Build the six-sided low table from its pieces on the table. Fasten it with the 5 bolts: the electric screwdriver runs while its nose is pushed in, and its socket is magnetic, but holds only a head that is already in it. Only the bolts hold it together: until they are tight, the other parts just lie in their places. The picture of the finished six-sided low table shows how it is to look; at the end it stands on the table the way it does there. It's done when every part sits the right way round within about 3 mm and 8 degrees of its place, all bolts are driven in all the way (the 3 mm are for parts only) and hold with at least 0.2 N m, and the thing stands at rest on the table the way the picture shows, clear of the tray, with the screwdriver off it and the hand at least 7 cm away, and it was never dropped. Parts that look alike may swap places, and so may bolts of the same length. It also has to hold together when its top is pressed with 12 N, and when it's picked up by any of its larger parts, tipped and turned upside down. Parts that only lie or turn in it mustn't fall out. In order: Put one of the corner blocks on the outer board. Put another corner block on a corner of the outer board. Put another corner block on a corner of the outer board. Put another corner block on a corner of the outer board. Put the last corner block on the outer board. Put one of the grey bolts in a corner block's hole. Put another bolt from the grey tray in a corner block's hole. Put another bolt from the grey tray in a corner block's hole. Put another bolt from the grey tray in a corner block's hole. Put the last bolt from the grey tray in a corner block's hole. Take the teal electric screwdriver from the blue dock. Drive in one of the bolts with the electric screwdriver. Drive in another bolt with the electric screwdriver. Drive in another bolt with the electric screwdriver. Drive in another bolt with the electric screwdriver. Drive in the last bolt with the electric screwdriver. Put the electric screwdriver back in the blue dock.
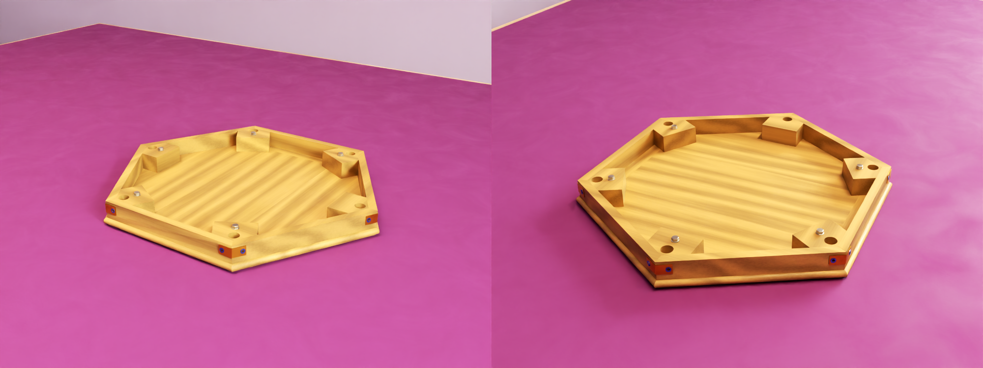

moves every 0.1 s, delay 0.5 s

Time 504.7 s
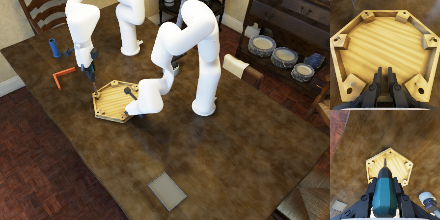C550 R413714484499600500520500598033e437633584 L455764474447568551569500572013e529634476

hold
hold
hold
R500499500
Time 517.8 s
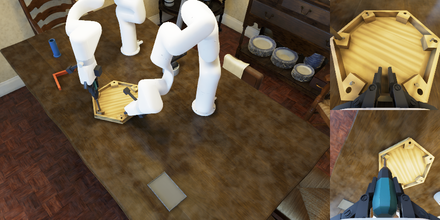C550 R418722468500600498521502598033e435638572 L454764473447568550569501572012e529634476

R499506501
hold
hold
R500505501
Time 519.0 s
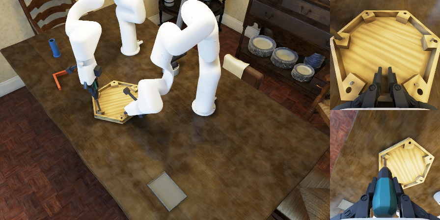C550 R418722468500600499521501598033e435638572 L454764473447568550569501572012e529634476

hold
R499506502
R499506501
hold
R499506501
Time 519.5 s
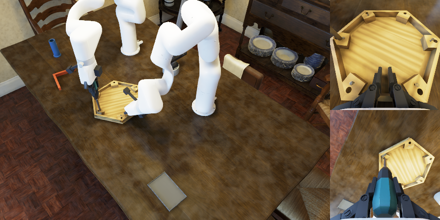C550 R418722468500600498521502598033e435638572 L454764473447568550569501572012e529634476

hold
R500506501
hold
hold
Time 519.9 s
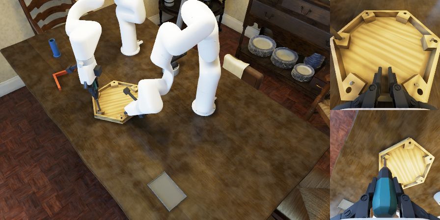C550 R418722468500600498521501598033e435638572 L454764473447568550569501572012e529634476

R500505502
hold
hold
hold
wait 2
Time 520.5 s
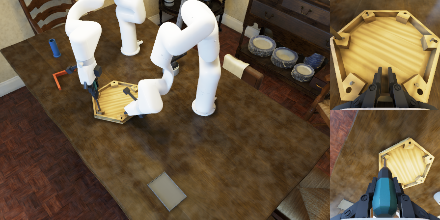C550 R418722468500600499521501598033e435638572 L454764473447568550569501572012e529634476

hold
R500506502
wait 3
Re504501497
R500506501
R500506501
R499506500
hold
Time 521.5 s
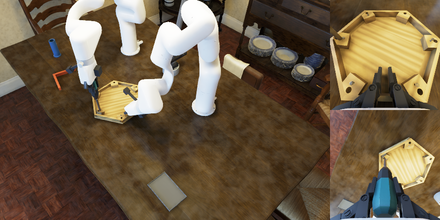C550 R418722468500600498521502598033e435638572 L454764473447568550569501572012e529634476

R500506501
R501505501
hold
R501505502
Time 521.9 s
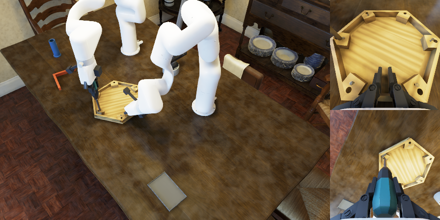C550 R418722468500600499521501598033e436638571 L454764473447568550569501572012e529634476

R501506502
R501506503
hold
R500505503
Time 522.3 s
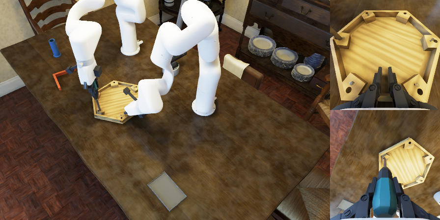C550 R418722467500600499521501598033e436638571 L454764473447568550569501572012e529634476

R499506503
R499506502
R499506502
R499506501
